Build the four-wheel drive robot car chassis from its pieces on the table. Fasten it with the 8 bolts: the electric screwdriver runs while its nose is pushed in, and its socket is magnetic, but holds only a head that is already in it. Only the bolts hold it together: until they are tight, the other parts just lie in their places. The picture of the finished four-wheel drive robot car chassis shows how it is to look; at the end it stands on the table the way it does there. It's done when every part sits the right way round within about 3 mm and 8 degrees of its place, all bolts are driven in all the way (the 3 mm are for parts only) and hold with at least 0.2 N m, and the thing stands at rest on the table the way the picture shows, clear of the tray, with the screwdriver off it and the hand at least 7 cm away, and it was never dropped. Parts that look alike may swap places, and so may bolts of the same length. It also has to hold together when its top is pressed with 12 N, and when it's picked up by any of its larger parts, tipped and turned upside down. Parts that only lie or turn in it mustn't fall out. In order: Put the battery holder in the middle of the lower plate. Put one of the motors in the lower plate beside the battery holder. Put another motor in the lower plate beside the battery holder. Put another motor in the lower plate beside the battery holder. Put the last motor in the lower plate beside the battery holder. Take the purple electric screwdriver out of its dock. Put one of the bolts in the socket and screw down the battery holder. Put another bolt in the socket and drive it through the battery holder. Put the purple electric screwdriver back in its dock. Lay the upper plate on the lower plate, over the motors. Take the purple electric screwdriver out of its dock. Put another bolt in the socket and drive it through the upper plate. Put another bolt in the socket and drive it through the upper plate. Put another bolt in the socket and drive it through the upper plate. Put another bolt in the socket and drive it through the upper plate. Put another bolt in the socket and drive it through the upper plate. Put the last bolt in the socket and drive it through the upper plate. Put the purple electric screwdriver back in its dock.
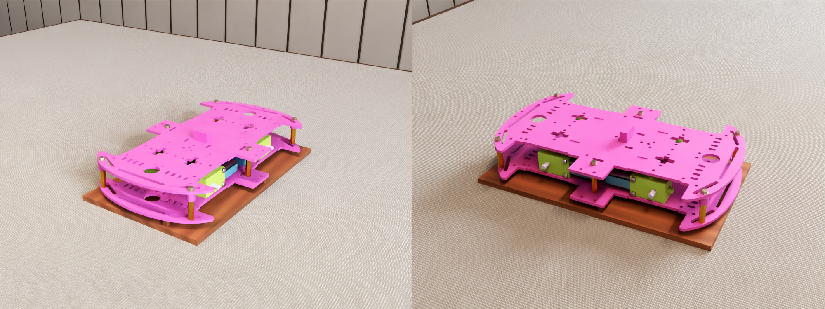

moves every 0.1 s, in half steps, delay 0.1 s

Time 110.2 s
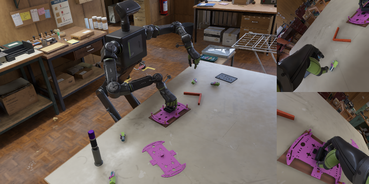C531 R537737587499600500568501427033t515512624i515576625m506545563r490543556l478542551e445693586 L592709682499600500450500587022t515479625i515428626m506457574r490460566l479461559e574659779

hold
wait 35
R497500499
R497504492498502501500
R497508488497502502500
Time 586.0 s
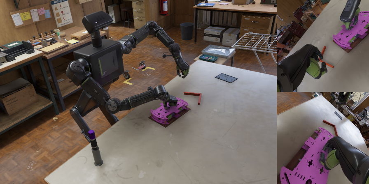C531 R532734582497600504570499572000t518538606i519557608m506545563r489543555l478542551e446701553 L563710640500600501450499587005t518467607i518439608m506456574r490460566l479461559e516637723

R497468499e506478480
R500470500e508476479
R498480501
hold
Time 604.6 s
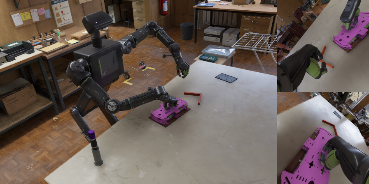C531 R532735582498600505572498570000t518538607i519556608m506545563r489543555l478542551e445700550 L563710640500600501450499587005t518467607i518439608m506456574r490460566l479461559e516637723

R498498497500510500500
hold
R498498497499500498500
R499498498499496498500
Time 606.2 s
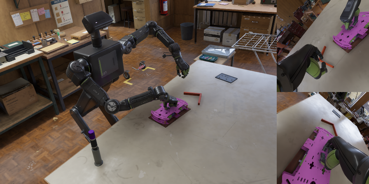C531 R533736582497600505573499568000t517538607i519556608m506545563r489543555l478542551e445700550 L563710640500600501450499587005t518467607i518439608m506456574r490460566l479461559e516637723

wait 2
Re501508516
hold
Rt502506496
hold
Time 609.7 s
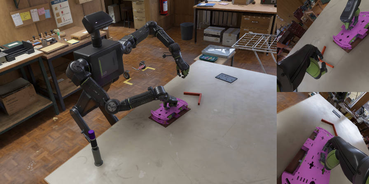C531 R532736582498600505574498568000t518538606i519556608m506545563r489543555l478542551e445701552 L563710640500600501450499587005t518467607i518439608m506456574r490460566l479461559e516637723

R498498501500496500500
R500498500500494500500
R499498498
R496498498500504500500
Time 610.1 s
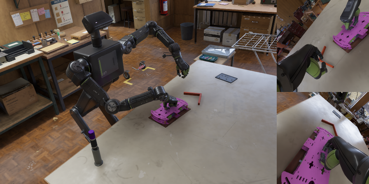C531 R533736582498600506573498569000t518538606i519556608m506545563r489543555l478542551e445701552 L563710640500600501450499587005t518467607i518439608m506456574r490460566l479461559e516637723

R496498498500508500500
R496498498500510500500
R498498501500510500500
hold
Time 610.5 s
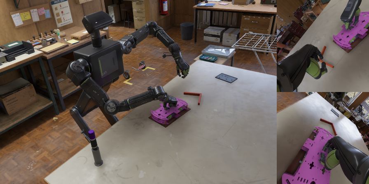C531 R532736582498600506577498564000t518538606i519556608m506545563r489543555l478542551e444702552 L563710640500600501450499587005t518467607i518439608m506456574r490460566l479461559e516637723

R498498501500500500500
R497498502499494498500
R496498500499490498500
R494496499500490500500
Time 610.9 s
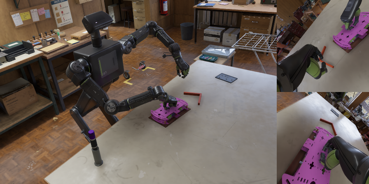C531 R532736582498600505576498565000t518538606i519556608m506545563r489543555l478542551e444702552 L563710640500600501450499587005t518467607i518439608m506456574r490460566l479461559e516637723

R496496500500492500500
R497498502
R498498504502502499500
R498496504502508499500
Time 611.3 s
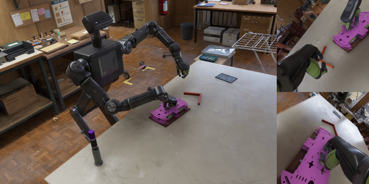C531 R532736582498600505573498569000t518538606i519556608m506545563r489543555l478542551e444701552 L563710640500600501450499587005t518467607i518439608m506456574r490460566l479461559e516637723

R497498502500510500500
R496498500500510500500
R494498499
R496498498
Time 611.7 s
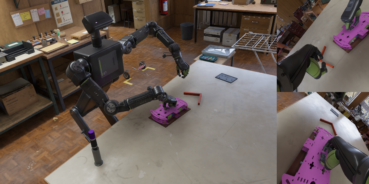C531 R532736583498600506577498564000t518538606i519556608m506545563r489543555l478542551e443703552 L563710640500600501451499587005t518467607i518439608m506456574r490460566l479461559e516637723

R499498498500496500500
R501498497500494500500
hold
R497496499500498500500
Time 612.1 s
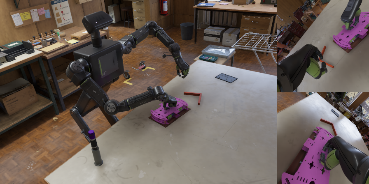C531 R532736582498600506576498565000t518538606i519556608m506545563r489543555l478542551e444702552 L563710640500600501450499587005t518467607i518439608m506456574r490460566l479461559e516637723

R498496501
hold
hold
hold
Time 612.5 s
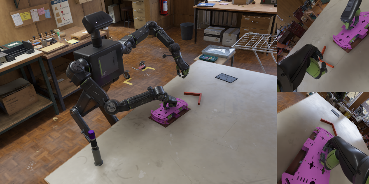C531 R532736582498600506575498566000t518538606i519556608m506545563r489543555l478542551e444702552 L563710640500600501450499587005t518467607i518439608m506456574r490460566l479461559e516637723

Re502502511
R497498499
hold
hold
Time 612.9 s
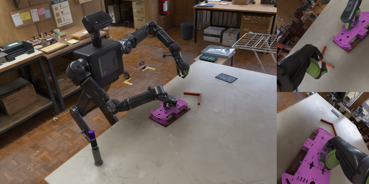C531 R532736582498600506575498566000t518538606i519556608m506545563r489543555l478542551e444702553 L563709640500600501451499587005t518467607i518439608m506456574r490460566l479461559e516637723

hold
hold
hold
hold
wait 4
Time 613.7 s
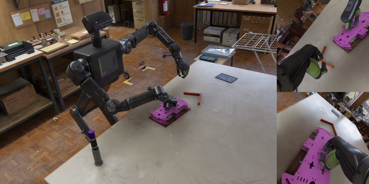C531 R532736582498600506575498566000t518538606i519556608m506545563r489543555l478542551e444702553 L563710640500600501450499587005t518467607i518439608m506456574r490460566l479461559e516637723

hold
hold
hold
hold
hold
Ri501494496
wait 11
R498496501499498498500
R498498501499492498500
R499498503499490498500
hold
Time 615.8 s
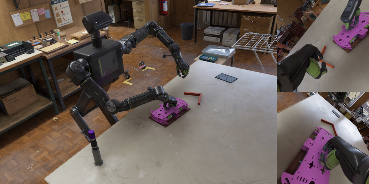C531 R532736582498600505573498568000t518538606i519556608m506545563r489543555l478542551e444702553 L563710640500600501450499587005t518467607i518439608m506456574r490460566l479461559e516637723

R499496503t501506497
R498498504500504500500
R495498503500506500500
R494498502
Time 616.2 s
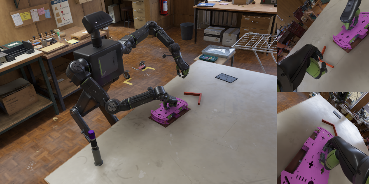C531 R533736582498600505572498569000t518538607i519556607m506545563r489543555l478542551e445702553 L563710640500600501451499587005t518467607i518439608m506456574r490460566l479461559e516637723

R496496500500498500500
R498498501500494500500
R501498502502490499500
R501496502502490499500i501495497
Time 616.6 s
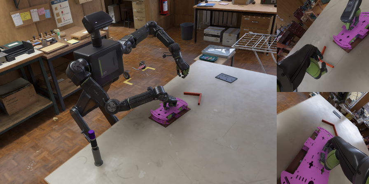C531 R532736583498600505572498569000t518538607i519556607m506545563r489543555l478542551e445702553 L563710640500600501450499587005t518467607i518439608m506456574r490460566l479461559e516637723

R500498500500494500500
R499498498500500500500
R498498497500504500500
R498496497499508498500
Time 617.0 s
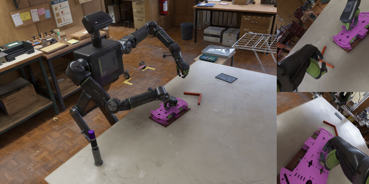C531 R533736583498600505569498572000t519538607i519556607m506545563r489543555l478542551e446701553 L563710640500600501450499587005t518467607i518439608m506456574r490460566l479461559e516637723

R499498498499510498500
R500498500500508500500
R500498500500506500500
R500498500500500500500
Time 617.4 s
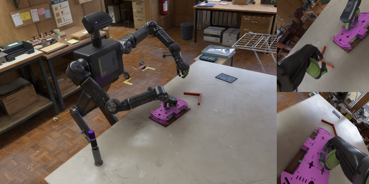C531 R533736582498600505573498568000t518538607i519556607m506545563r489543555l478542551e445702553 L563709640500600501450499587005t518467607i518439608m506456574r490460566l479461559e516637723

R500498500500494500500
R497498499500490500500
R496498498500490500500
R497496499500492500500
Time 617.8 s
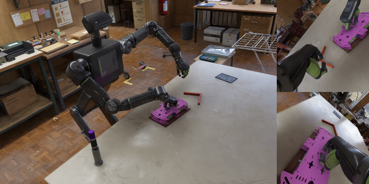C531 R533736582498600505572498569000t518538607i519556607m506545563r489543555l478542551e445701553 L563710640500600501450499587005t518467607i518439608m506456574r490460566l479461559e516637723

R497498502
R497498502502504499500
R497498502500508500500
hold
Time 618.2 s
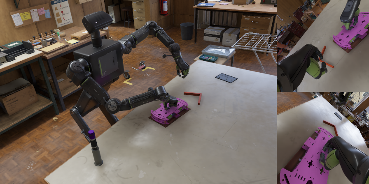C531 R533736582498600505570498572000t519538607i519556607m506545563r489543555l478542551e445701553 L563710640500600501450499587005t518467607i518439608m506456574r490460566l479461559e516637723

R497498502500502500500
hold
hold
Re501502509
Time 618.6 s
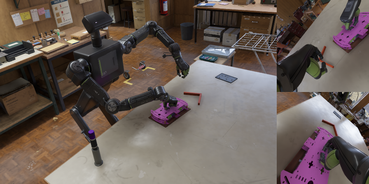C531 R533736582498600505571498570000t518538607i519556607m506545563r489543555l478542551e445701553 L563710640500600501451499587005t518467607i518439608m506456574r490460566l479461559e516637723

hold
L497498499
hold
hold
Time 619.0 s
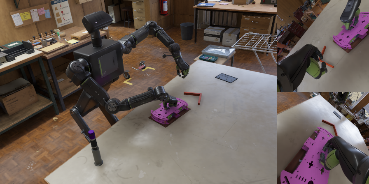C531 R533736582498600505572498570000t518538607i519556607m506545563r489543555l478542551e445702554 L563710640500600501451499587005t518467607i518439608m506456574r490460566l479461559e516637723

hold
hold
hold
hold
hold
hold
hold
Rt500507496
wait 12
R498494501
R498490501e503494493
R498480501
R497472499e505486485
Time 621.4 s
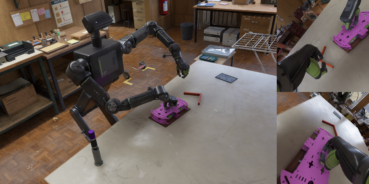C531 R533735583498600505571498570000t518538607i519556607m506545563r489543555l478542551e445701553 L563710640500600501450499587005t518467607i518439608m506456574r490460566l479461559e516637723

R497470499e505480478
R498468497e507476474
R496474498
R496486498
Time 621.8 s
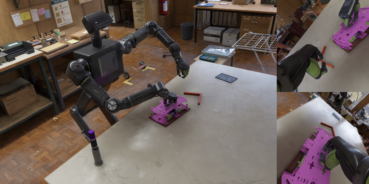C531 R533729583498600505571498570000t518538607i519556608m506545563r489543555l478542551e446698549 L563710640500600501450499587005t518467607i518439608m506456574r490460566l479461559e516637723

hold
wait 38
Rt501507496
hold
hold
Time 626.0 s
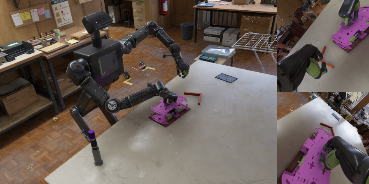C531 R532728583498600505571498570000t518538607i519556608m506545563r489543555l478542551e446697548 L563710640500600501450499587005t518467607i518439608m506456574r490460566l479461559e516637723

hold
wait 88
Ri501495498
hold
hold
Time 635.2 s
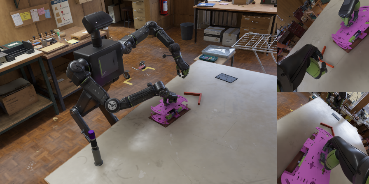C531 R532728583498600505571498570000t518538606i519556608m506545563r489543555l478542551e446697548 L563710640500600501450499587005t518467607i518439608m506456574r490460566l479461559e516637723

Ri501495497
Rt501508496i501494497
hold
hold
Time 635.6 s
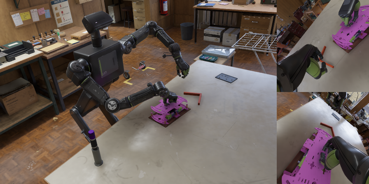C531 R532728583498600505571498570000t518538606i519556608m506545563r489543555l478542551e446697548 L563710640500600501450499587005t518467607i518439608m506456574r490460566l479461559e516637723

R497494499t501507496e500494493
R497490499501502497500
R498492497502506496500e492496488
R496500498504508495500
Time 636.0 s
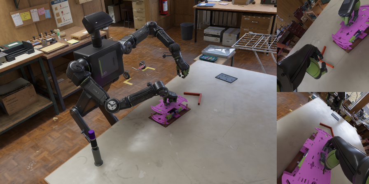C531 R533727583499600505572497569000t518538607i519556608m506545563r489543555l478542551e446696547 L563710640500600501450499587005t518467607i518439608m506456574r490460566l479461559e516637723

R496512498e489504490
R497526502
R498528501i501494496
R498522501
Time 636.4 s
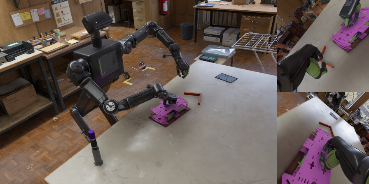C531 R533731582501600507574495567000t518538607i519556608m506545563r489543555l478542551e444697545 L563710640500600501450499587005t518467607i518439608m506456574r490460566l479461559e516637723

R497514499
hold
hold
R497496499
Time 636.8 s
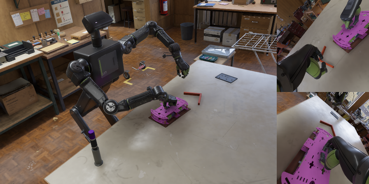C531 R533734582501600507574495567000t518538607i518556608m506545563r489543555l478542551e443699546 L563710640500600501450499587005t518467607i518439608m506456574r490460566l479461559e516637723

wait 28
R497500499
R496504498501498497500
hold
hold
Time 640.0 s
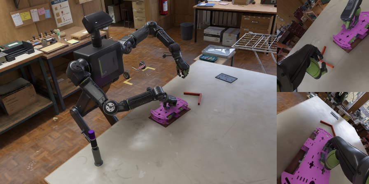C531 R532735582502600507574494567000t518538607i518556608m506545563r489543555l478542551e443699546 L563710640500600501450499587005t518467607i518439608m506456574r490460566l479461559e516637723

R500498500500496500500
R500498500500492500500
R499498498
R496498498
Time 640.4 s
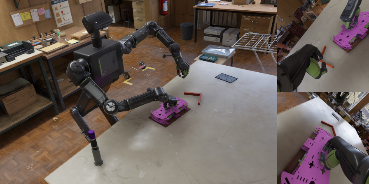C531 R533735582502600507571494570000t518538607i518556608m506545563r489543555l478542551e443699546 L563710640500600501450499587005t518467607i518439608m506456574r490460566l479461559e516637723

R496498498500506500500
R496498498500510500500
R496498500500510500500
R497498502500508500500
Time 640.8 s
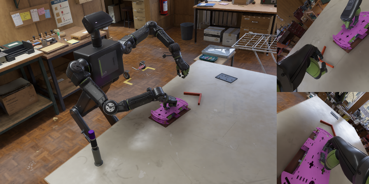C531 R533735582502600507574494567000t518538607i518556608m506545563r489543555l478542551e443699546 L563710640500600501450499587005t518467607i518439608m506456574r490460566l479461559e516637723

R499498503
R498498501499498498500
R496498500499494498500
R494498499500490500500
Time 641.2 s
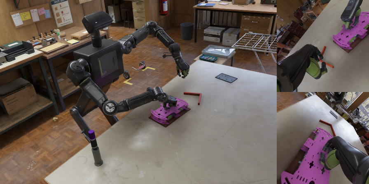C531 R533735582502600507575494566000t518538607i518556608m506545563r489543555l478542551e442700546 L563710640500600501450499587005t518467607i518439608m506456574r490460566l479461559e516637723

R494498499500490500500
R496498500500492500500
R498498501500498500500
R499498503500504500500
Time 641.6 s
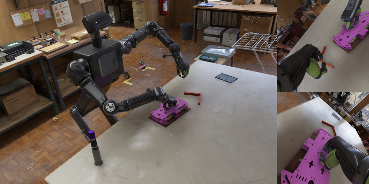C531 R532736582502600507571494570000t518538606i518557608m506545563r489543555l478542551e443699546 L563710640500600501450499587005t518467607i518439608m506456574r490460566l479461559e516637723

R498498504502508499500
R497498502502510499500i501493496
R494498499500510500500
hold
